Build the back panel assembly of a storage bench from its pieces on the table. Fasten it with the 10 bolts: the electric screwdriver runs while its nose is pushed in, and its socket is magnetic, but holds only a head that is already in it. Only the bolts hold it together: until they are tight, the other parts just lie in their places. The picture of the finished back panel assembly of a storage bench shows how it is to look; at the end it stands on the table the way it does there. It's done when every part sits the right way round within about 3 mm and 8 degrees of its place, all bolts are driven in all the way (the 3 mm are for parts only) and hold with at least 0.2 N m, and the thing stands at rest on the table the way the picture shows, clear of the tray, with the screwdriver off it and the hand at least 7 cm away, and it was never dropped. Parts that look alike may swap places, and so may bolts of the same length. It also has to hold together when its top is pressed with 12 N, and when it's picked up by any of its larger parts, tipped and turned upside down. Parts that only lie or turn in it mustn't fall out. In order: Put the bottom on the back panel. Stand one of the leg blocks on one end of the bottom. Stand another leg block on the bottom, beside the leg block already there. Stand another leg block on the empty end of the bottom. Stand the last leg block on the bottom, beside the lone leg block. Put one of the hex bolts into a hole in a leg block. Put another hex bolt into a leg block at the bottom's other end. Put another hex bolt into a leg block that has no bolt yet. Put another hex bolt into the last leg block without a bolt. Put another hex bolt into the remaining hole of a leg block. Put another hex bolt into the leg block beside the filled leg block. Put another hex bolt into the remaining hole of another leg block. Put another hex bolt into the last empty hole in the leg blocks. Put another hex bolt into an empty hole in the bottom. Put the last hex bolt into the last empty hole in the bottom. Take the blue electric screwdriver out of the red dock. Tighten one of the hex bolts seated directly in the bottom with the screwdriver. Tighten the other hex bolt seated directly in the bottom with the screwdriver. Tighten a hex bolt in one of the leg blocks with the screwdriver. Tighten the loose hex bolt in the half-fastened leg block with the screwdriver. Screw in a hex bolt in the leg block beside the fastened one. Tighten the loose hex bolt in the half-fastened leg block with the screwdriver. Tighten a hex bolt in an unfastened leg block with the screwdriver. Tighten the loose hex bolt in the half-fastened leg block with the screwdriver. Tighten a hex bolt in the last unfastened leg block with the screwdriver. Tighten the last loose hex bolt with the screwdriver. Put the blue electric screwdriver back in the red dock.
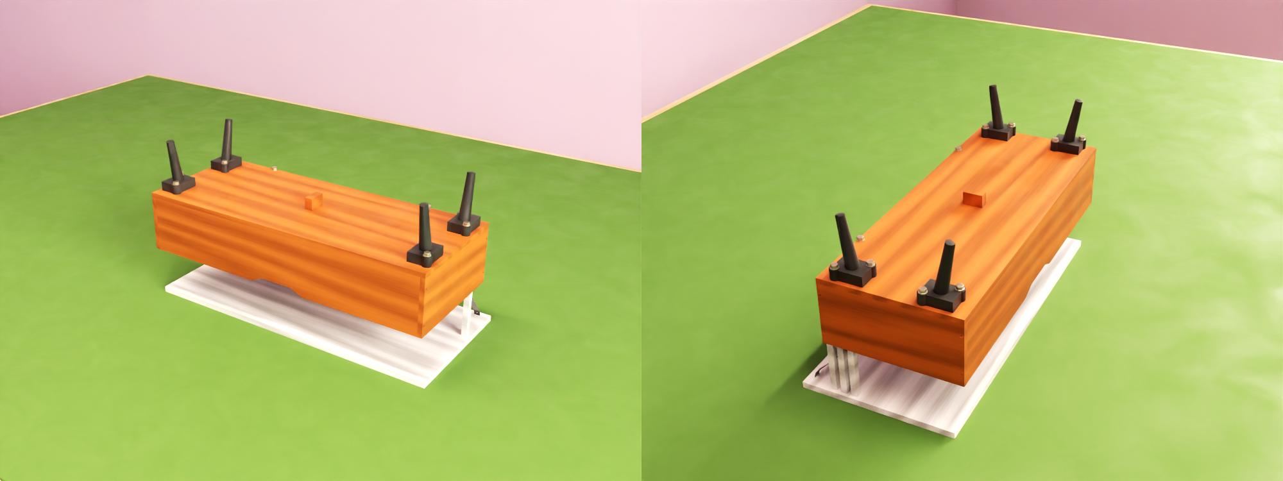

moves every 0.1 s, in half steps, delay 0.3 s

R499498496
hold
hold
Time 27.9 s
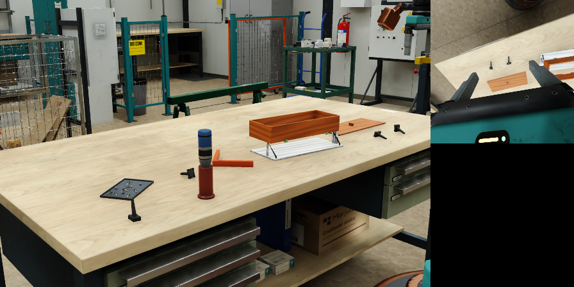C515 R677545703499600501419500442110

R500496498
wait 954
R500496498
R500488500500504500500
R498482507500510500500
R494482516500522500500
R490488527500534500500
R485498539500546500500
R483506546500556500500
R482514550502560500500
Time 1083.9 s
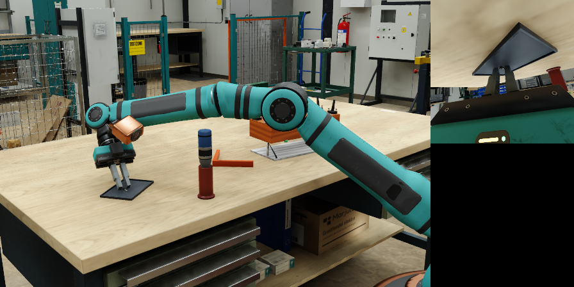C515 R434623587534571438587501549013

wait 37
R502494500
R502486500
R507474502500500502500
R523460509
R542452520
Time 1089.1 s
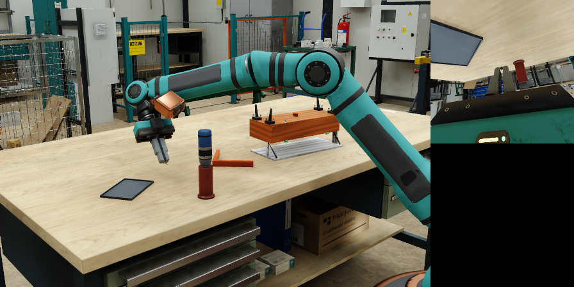C515 R467607604532572438588502548006

R610472559536508512500
R612474560538508513500
R613476562541510514500
R613476562539510515500
R611476563539512515500
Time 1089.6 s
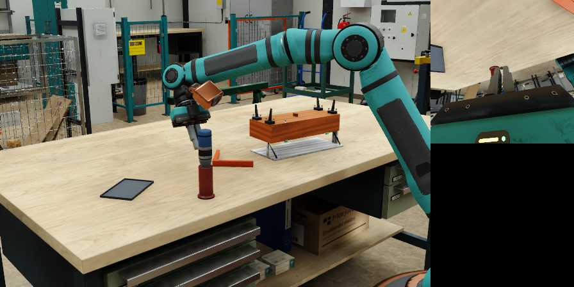C515 R492602618524585453590499544006

R611476563537512515500
R611476565537512517500
R611478565537512517500
R609478565537512517500
R609480565537512517500
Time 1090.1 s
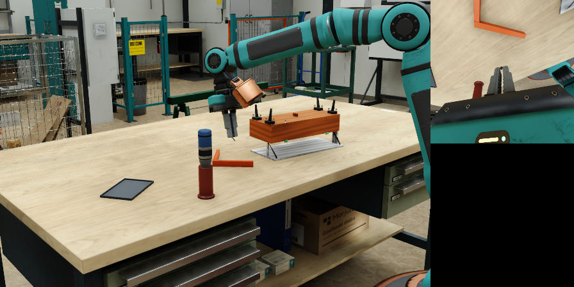C515 R517598632510597478594498535006

R609480563536512520500
R611480563536512520500
R611480565536512522500
R611480565536512522500
R610482567535512522500
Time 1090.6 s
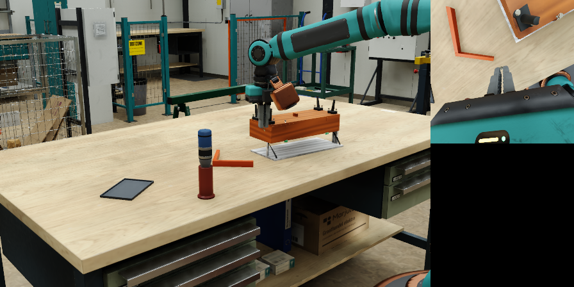C515 R541594646495600505597504526006

R610484567535514522500
R608486569535514524500
R608488569535512524500
R607488572533512525500
R606490574531510523500
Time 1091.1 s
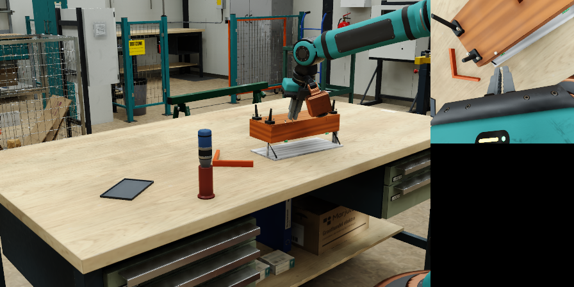C515 R569591663478591535597516518006

R601492573525508518500
R591496568518506514500
R575500559
R554504550505504503500
R528508538
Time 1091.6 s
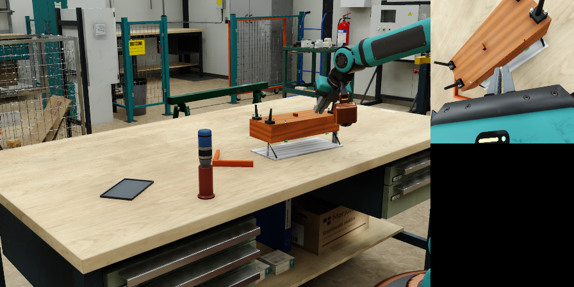C515 R590589678468578554595528517006

R509510527
R500508515
R498506509
hold
hold
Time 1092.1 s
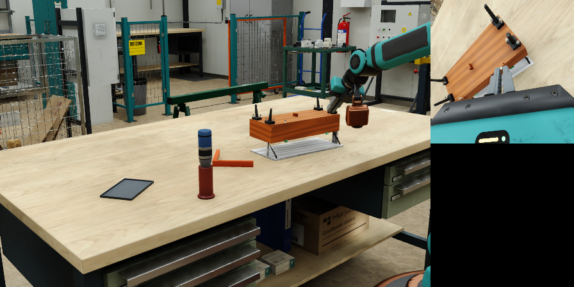C515 R599591687467576557594529515006

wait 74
R500498500
R499498502
R497500503
R497502505
R495502505
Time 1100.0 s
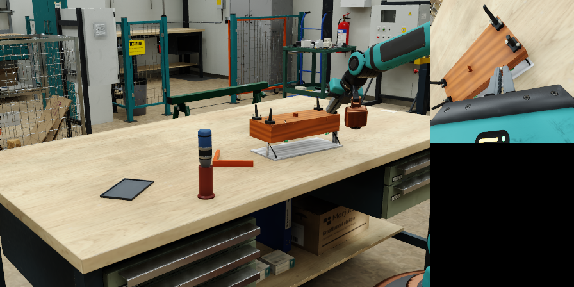C515 R598592688467575557594529515006

R496502507
R495502505
R497504503
R498504500
hold
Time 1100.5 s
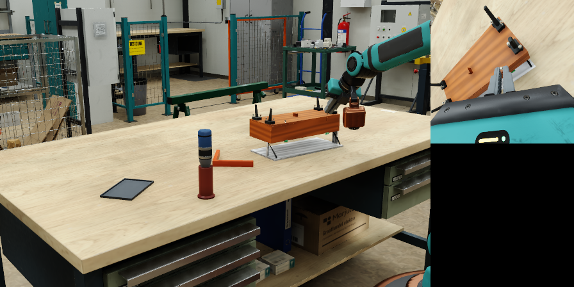C515 R597593690467575557594529515006

R501502498
hold
hold
R500500500
hold
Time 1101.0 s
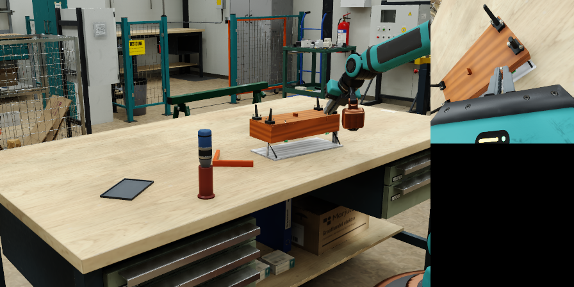C515 R597594690467575557594529515006

hold
R499498496
R501498496
hold
R502498500
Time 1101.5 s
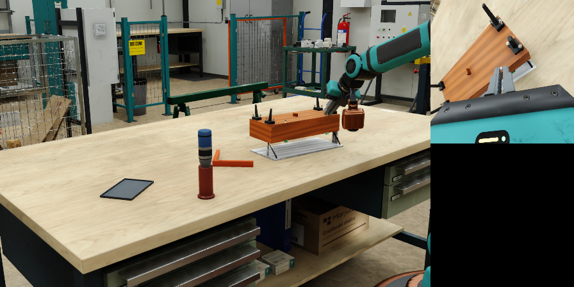C515 R597594690467575557594529515006

R502498501
hold
R500498498
R500500498
hold
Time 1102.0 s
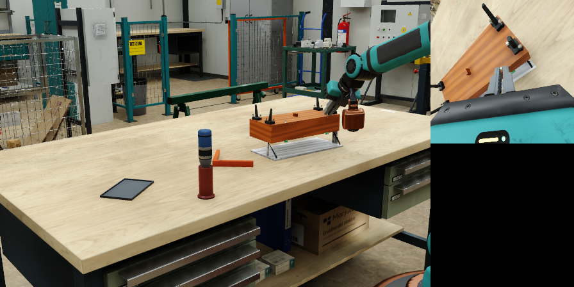C515 R597594690467576557594529515006

hold
hold
hold
hold
hold
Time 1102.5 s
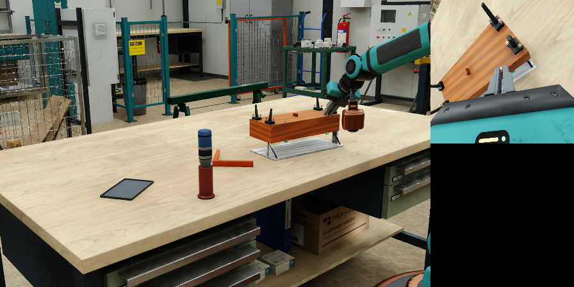C515 R597595690467575557594529515006

hold
hold
hold
hold
hold
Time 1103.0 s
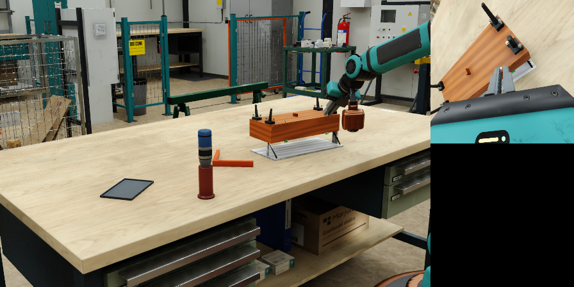C515 R597595690467575557594529515006

hold
R501500498
R501502498
R501504498
R501504498
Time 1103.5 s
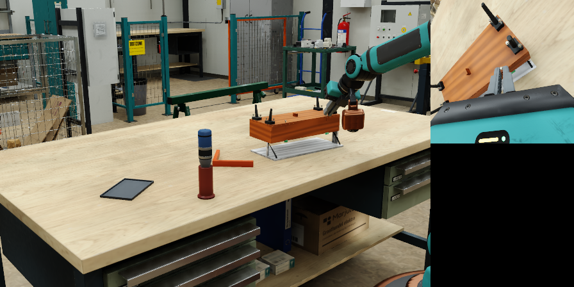C515 R597595690467575557594529515006

hold
R500502498
hold
R501502498
hold
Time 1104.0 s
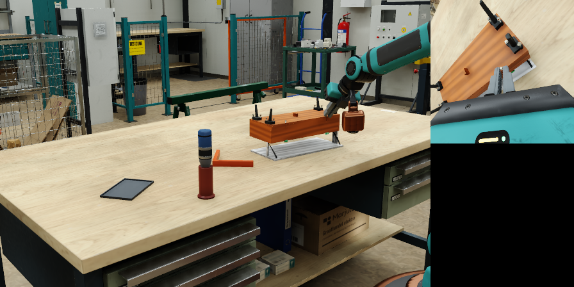C515 R597596690467575557594529515006

hold
R502498500
hold
R500500500
hold
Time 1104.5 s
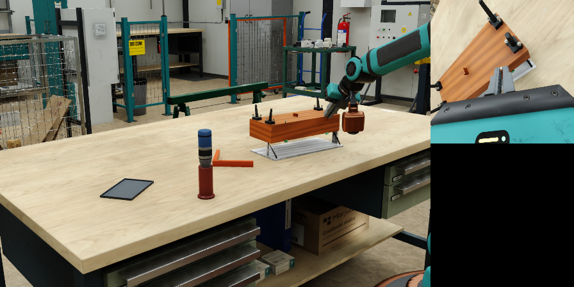C515 R597596690467575557594529515006

hold
R500498498
hold
hold
R500498500500500500514
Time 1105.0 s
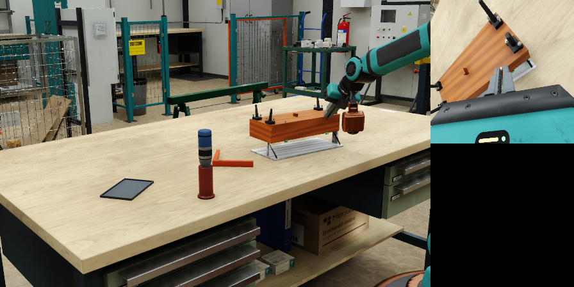C515 R597597690467575557594529515006

R500498500500500500505
hold
R501498498
hold
hold
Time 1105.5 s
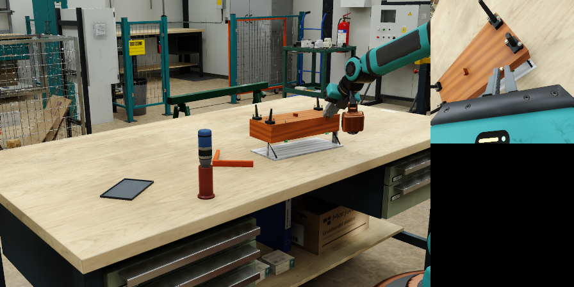C515 R597597691468576557594529515011

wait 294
R503490495
R504482493
R500468485
R492458477
R475452459
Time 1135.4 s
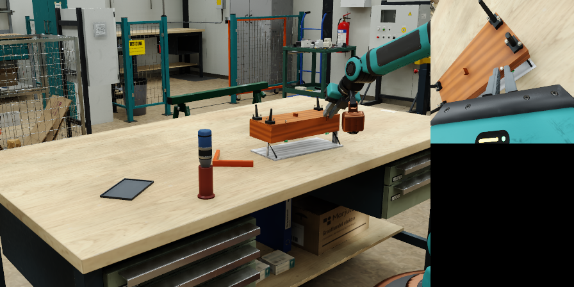C515 R597596690467576557594529515011

R456452439
R439456423
R427460415
R422462412
R420466411498500500500
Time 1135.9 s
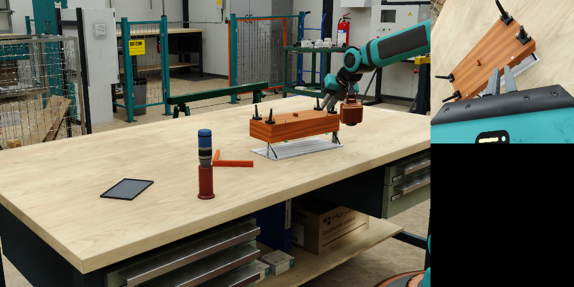C515 R590586680468576557594529515011

R419470409494502500500
R417474408487502499540
R415478408483504496540
R415478410478506495540
R417478410478508495519
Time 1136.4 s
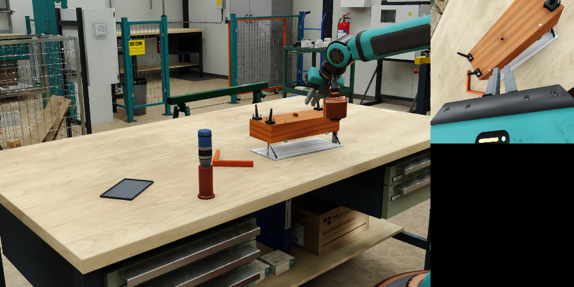C515 R572579660469578555595529513017

R417480410476508496500
R415482408476506494500
R413484409476506494500
R411484409476508494500
R413484409478508493500
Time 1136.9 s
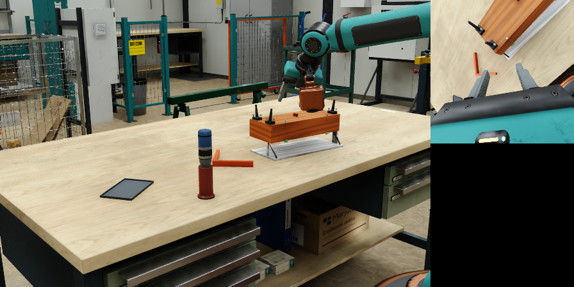C515 R553575639475587543596526502058

R412486407477508491500
R414488406477508491500
R415490408475510492500
R415490408477510491500
R415492408477510491500
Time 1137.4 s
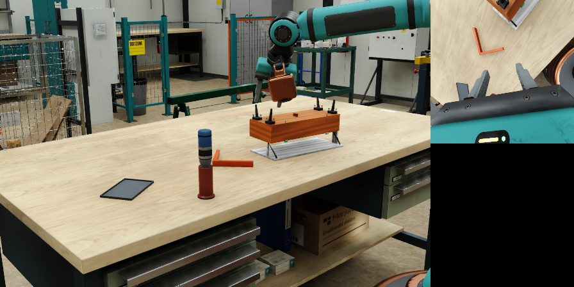C515 R534571619484595528598519492058

R414494406477508491500
R415496408477508491500
R415498408477510491500
R417502410477510491500
R418504412479508491500
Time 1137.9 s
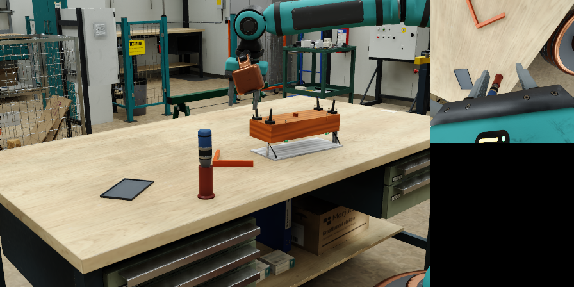C515 R514570598492599513598510482058

R426510422484506494500
R436516434
R455522452
R469524469
R485522483
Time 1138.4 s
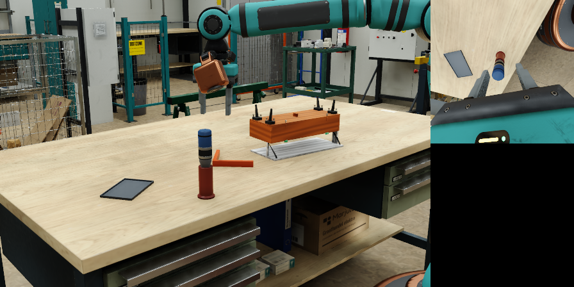C515 R496571580499600500597501475058

R494516493
R501508498
R502502500
hold
hold
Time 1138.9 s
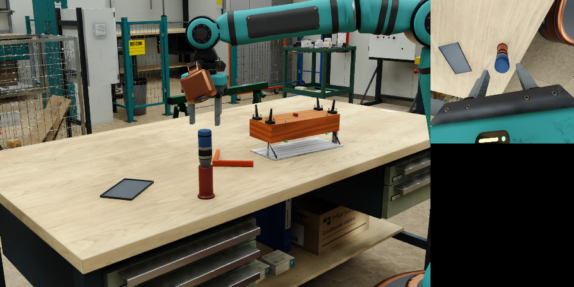C515 R492576575499600500597501475058

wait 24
R504504501
R503514503
R503534503
R502552501
R504568499
R504574499
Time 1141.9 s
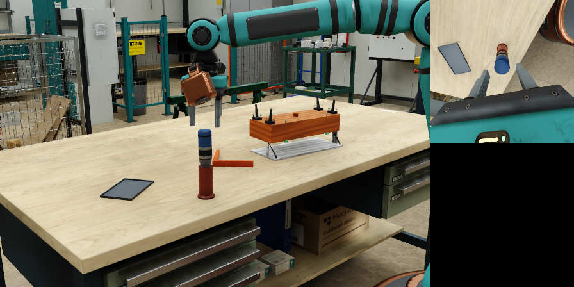C515 R492578576499600499597501475058

R504570499
R502558500
R502540500500500500500
R504526499
R504514499
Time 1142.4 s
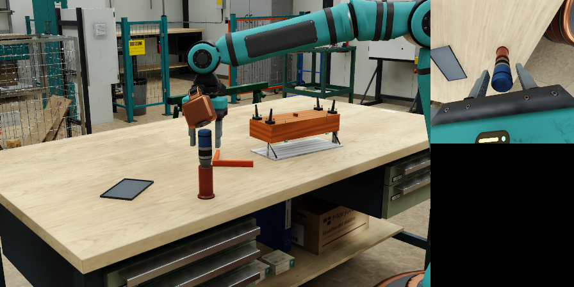C515 R492594576499600499597501475058

R502506500
R502502500
hold
R502498500500500500460
R502496500500500500460
